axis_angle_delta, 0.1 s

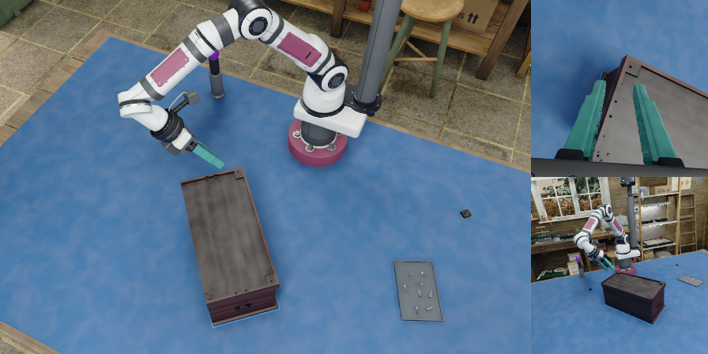R 297 -159 198, -29 49 -82, 54 79 28, 31. Camera 835 221 1068, -51 -24 -82, -42 91 0

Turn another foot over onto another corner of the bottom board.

position: -3.6 -3.8 -1.6; rotation: 0.18 0.49 -0.85 12.9
